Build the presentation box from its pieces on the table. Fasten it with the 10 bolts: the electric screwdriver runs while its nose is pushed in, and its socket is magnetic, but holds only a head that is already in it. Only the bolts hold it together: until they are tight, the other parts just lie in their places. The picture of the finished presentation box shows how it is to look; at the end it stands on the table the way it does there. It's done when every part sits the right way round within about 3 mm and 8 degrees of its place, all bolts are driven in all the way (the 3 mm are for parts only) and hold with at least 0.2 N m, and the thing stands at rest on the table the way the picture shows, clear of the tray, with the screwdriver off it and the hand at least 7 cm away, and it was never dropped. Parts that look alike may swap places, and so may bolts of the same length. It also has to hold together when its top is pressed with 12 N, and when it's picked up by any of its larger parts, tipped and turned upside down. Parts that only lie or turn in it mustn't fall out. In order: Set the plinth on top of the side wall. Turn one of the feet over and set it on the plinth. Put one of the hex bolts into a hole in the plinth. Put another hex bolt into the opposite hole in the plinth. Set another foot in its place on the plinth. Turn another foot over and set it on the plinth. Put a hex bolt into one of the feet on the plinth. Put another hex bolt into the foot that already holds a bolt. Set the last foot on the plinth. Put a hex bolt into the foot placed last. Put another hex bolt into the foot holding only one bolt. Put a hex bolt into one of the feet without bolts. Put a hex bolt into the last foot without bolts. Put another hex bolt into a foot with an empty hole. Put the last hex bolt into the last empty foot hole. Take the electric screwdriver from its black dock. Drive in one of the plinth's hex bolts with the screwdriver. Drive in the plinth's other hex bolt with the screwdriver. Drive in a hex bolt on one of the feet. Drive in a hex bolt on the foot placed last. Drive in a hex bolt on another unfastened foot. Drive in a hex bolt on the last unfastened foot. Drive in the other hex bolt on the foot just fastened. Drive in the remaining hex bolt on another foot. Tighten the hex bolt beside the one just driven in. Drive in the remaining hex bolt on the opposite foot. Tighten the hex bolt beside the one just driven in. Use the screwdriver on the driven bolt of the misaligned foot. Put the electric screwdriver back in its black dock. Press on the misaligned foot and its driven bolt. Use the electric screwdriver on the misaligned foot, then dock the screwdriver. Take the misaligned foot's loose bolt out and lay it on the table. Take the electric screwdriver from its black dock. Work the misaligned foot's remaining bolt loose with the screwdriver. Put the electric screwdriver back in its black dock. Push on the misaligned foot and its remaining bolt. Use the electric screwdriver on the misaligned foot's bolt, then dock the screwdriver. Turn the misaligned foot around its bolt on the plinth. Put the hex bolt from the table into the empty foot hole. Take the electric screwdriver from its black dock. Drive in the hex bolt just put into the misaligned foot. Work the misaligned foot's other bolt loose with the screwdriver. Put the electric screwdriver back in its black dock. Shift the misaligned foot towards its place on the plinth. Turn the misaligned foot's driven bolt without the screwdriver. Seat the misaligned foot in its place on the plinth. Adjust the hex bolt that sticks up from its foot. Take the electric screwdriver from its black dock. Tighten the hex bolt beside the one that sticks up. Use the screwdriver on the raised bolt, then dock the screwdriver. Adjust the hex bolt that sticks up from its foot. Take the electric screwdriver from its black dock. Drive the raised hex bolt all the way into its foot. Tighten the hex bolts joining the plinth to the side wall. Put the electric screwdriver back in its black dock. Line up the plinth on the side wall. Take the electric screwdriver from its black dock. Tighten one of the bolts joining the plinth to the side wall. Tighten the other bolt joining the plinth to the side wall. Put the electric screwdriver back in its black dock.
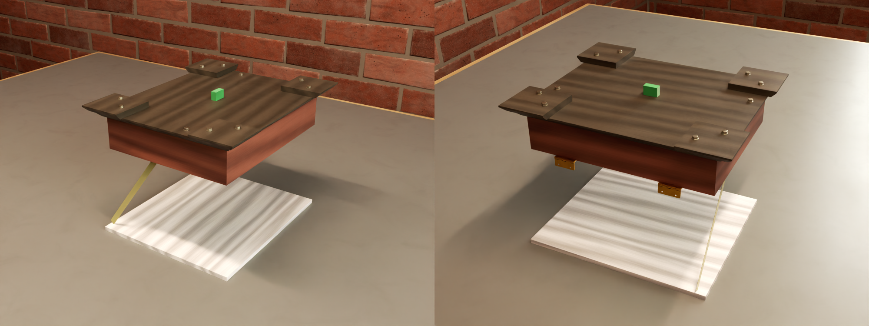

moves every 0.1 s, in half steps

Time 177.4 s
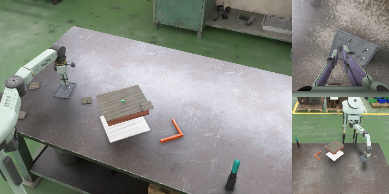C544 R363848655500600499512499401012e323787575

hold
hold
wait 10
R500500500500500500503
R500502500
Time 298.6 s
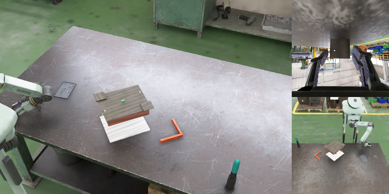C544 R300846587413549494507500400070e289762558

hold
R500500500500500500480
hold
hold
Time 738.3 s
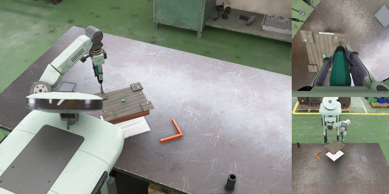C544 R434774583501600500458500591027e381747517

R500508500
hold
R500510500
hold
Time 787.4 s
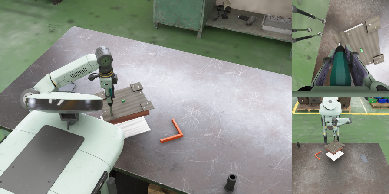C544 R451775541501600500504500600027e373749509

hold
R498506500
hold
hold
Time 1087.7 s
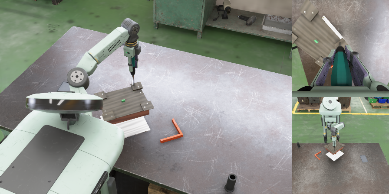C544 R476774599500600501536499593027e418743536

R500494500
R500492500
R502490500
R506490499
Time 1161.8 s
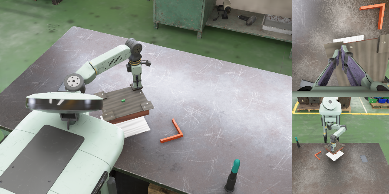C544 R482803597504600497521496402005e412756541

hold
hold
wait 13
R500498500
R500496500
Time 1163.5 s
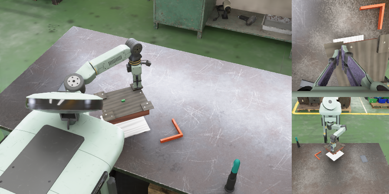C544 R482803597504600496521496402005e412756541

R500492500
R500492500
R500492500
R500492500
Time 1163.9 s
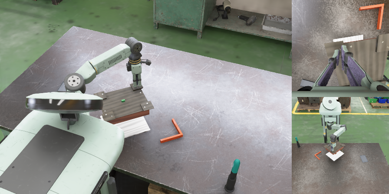C544 R482801597504600496521495402005e412756541

R500492502
R500494502
R500496500
hold
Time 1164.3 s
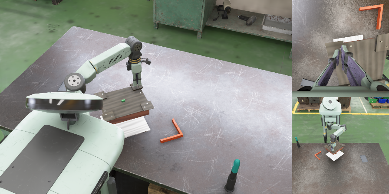C544 R482800597504600496521496402005e412755541

hold
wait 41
R500496500
R498488500
R488480500498494498500
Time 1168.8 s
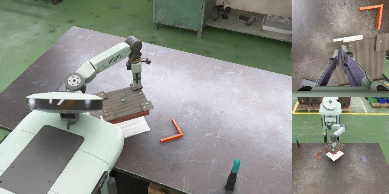C544 R482799597504600496521496402005e413755541

R473478498496486499500
R451480498496476499500
R428484496494466499500
R410488495492458499500
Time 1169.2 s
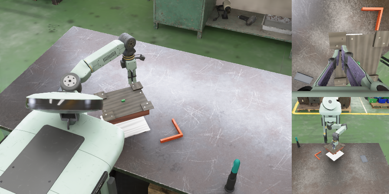C544 R473795596506600494536493407005e407753538

R402494497489454498500
R398498497488452500500
R396500496488450500500
R397500493488450502500
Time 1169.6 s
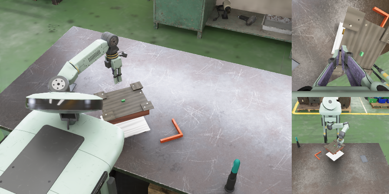C544 R453794596510599489565486425005e394752531

R395500494488450502500
R402506497488452502500
R404516496486452502500
R412530495486452502500
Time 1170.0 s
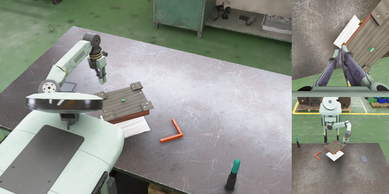C544 R434795595513598486585482450005e385753525

R418544494487452504500
R428560496487454504500
R433574497487452504500
R435582497485452507500
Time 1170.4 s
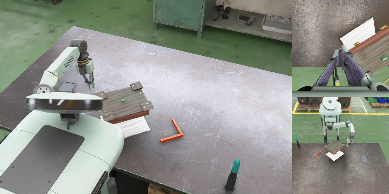C544 R416807594517597480597481488005e378757521

R437582497485452507500
R440580496485452507500
R438582496485452507500
R438582496485454509500
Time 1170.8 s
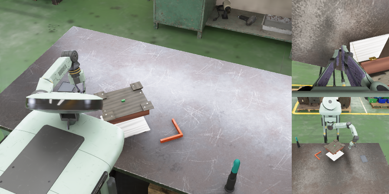C544 R403824594520595475596486524005e374765520

R438584496485454509500
R442578496485458509500
R447568497487462508500
R461548499489472508500
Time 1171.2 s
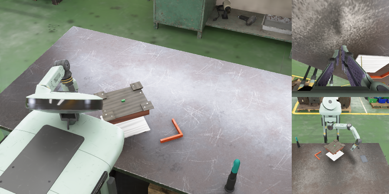C544 R391840593523593472585495553005e372773521

R473534498493480505500
R486518500496490503500
hold
R498502500
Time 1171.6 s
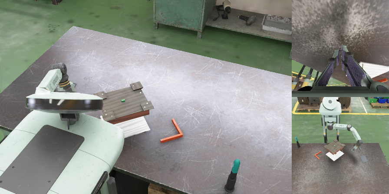C544 R387845593524593470579499561005e372776522

R500500500
hold
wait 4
R500502500
R500504500
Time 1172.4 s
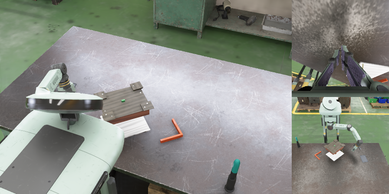C544 R387845593523593470579499561005e372776522

R500508500
R500510500
R500512500
R500514500
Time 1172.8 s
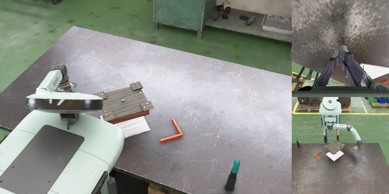C544 R387847593523593470579499561005e372777522

R500512500
R500512500
R502510500
hold
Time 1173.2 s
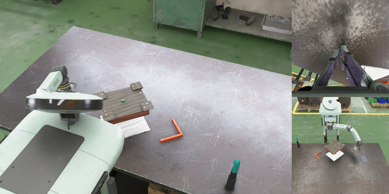C544 R387849593523593470579499561005e372778522

R500502500
hold
hold
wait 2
R500500500500498500514
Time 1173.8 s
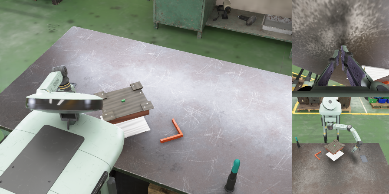C544 R387850593523593470579499561005e372778522

hold
R500500500500500500500
hold
hold
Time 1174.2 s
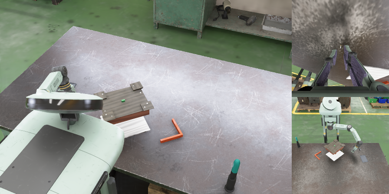C544 R387850593523593470579499561020e372778522

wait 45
R502498500
R502492500
R504480501502504500500
R508466501506514497500
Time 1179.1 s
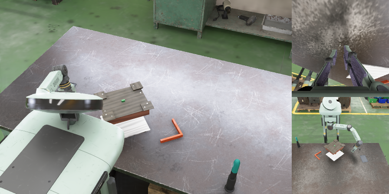C544 R388848593523593471580499560020e372777522

R516452501509526492540
R527438503512540490540
R535432504516552489540
R539428503518560487540
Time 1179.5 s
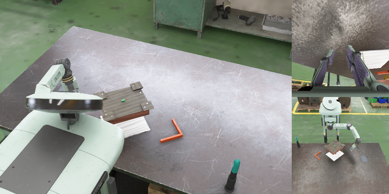C544 R394834594521594473594488532040e372771520

R541428503518564487536
R545426504518566487500e512464500
R545430502518566487500
R545428504518566487500
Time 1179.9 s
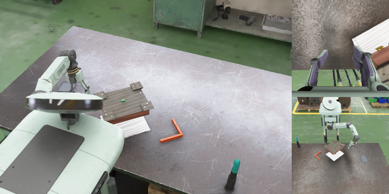C544 R403819594518596477596478483072e374765520

R543428505516566487500
R543428505516566487500
R543432505516566489500
R549442504517566491500
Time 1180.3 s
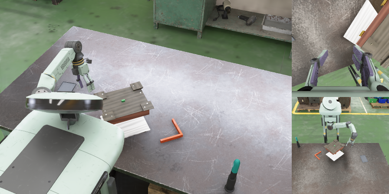C544 R412805595516597481575475439072e377760521

R556452507515566491500
R564468507515566491500
R572480508515566491500
R580490507515568491500
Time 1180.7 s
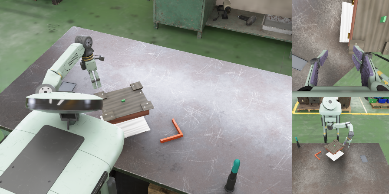C544 R426798596513598484536480409072e381759525

R582496506513568494500
R582500506513566494500
R587500507513568494500
R583500508511568496500
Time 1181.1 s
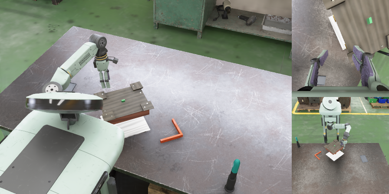C544 R443798597511599487489489401072e388760530

R585500510511570496500
R585500508511568496500
R583500508511566496500
R584500506512568498500
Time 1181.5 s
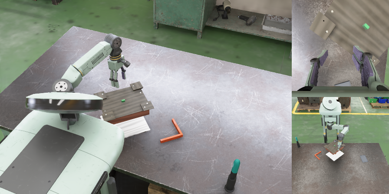C544 R460798599508599491444497418072e398762537

R582502506510568498500
R580502507510568498500
R575504509510562498500
R560504508508548501500
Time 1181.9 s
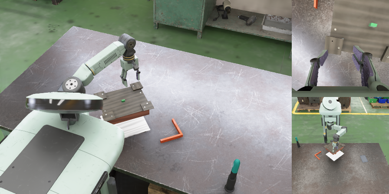C544 R476799600505600495413502452072e409763543

R545506504506536501500
R527506502504522499500
R512506500
R504502499500502500500
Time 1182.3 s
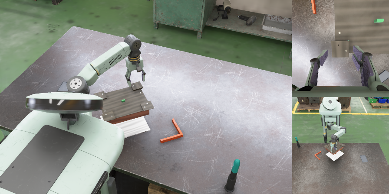C544 R481800600504600496407503464072e414763544

hold
R500500500
hold
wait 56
R500504500
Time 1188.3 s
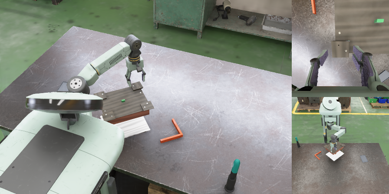C544 R481800600504600496407502464072e414763544

R500508500
R500514498500500498500
R500518498
R498518500
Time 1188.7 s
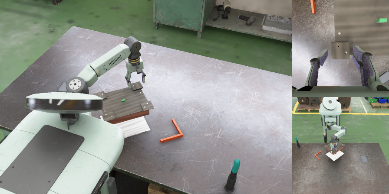C544 R481803600505600496407503464072e413765544

R498516500
R500514500
R500512500
R500508500
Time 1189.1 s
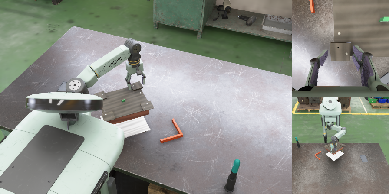C544 R481806600505600496407503464072e412766545

R500504500
hold
R500500500500498500478
hold
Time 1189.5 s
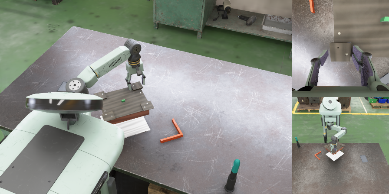C544 R481806600505600496407503463066e412767545

hold
hold
hold
hold
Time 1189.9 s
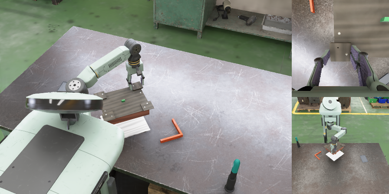C544 R481806600505600496407503463058e412767545

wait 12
R500500502500496500500
R500500502500490500500
R500500502500484500500
R500500500500500500500
hold
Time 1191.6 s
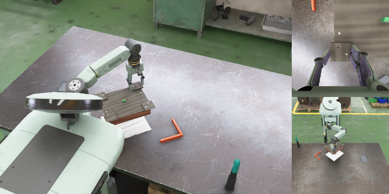C544 R481806600505600496408503460058e412766545

hold
R500500498500506500500
hold
hold
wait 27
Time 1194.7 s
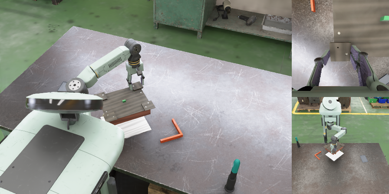C544 R481806600505600496408503461058e412766545

hold
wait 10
R500500500500504500514
hold
hold
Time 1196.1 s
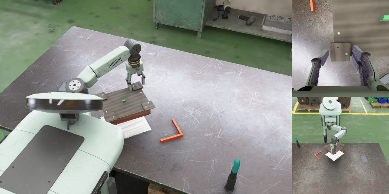C544 R481806600505600496407503462072e412766545

hold
hold
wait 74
R500498500
R500490500
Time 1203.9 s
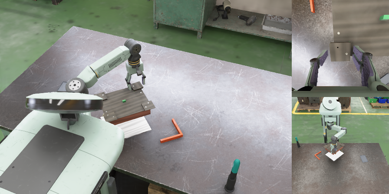C544 R481806600505600496407503463073e412766545

R501480496
R510472488500494500500
R522470476500486500471
R538472459498476502500
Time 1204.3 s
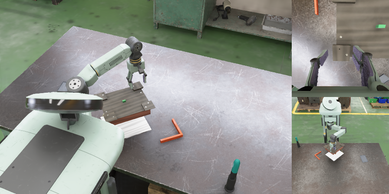C544 R484800597505600496410503457068e413764544

R551476443498466502500
R563486428498458502500
R571494419498452502500
R573498418498452502500
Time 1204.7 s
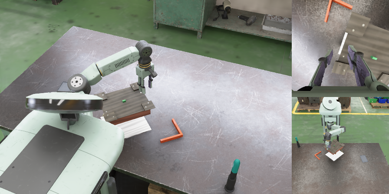C544 R497798582504600497427501431043e416759543

R573498418498450500500
R573496416498450500500
R573496414496450501500
R575496416496452503500
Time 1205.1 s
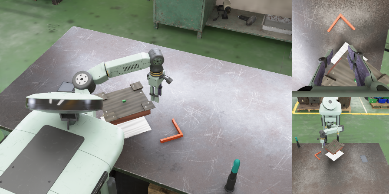C544 R512797564504600497456499410044e423754543

R575498416498450502500e553488503
R573498418498450502500e556496505
R571498417498450500500e558498504
R571496417498450500500e563504503
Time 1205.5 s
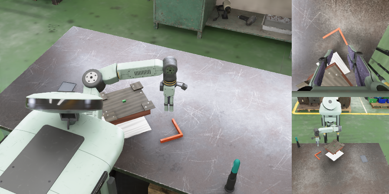C544 R527796547503600498489498401044e435752543

R569498417498452500500
R571498419498450500500e575504497
R571496419500450502500e578502495
R573494418500450502500
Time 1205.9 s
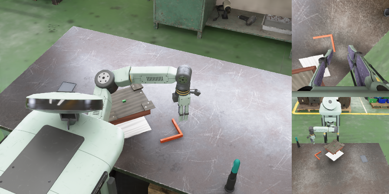C544 R541796530502600498525498403044e450752542

R575496416500450500500e584498483
R573496416500450500500e584506480
R573498416498450500500
R575498416500450500500e583492463
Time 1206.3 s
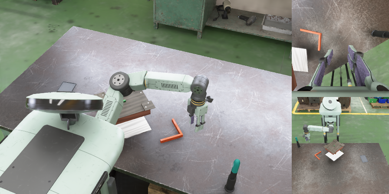C544 R556795512501600498557498418044e468751537

R573496418500452500500e587506463
R571496419500452500500
R571498419500452500500
R573494416500450500500
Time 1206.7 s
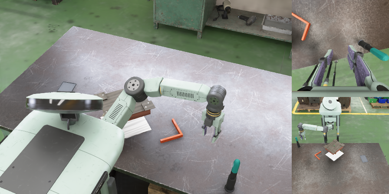C544 R571794495500600499582499442044e485750527

R571496417500450500500
R572496421500450500500
R572498421502452500500
R572498421502454500500
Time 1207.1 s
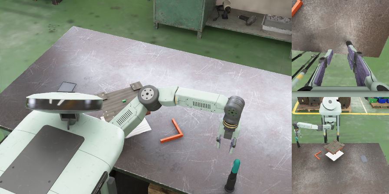C544 R586794478499600500597501474044e501749512

R564502426502456498500
R553504440500464498500
R538506459500474498500
R523506478500486498500
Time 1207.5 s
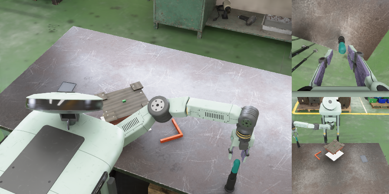C544 R596794467499600500600501497044e512751496

R510504490500494498500
R504502499
R502502500500500500500
hold
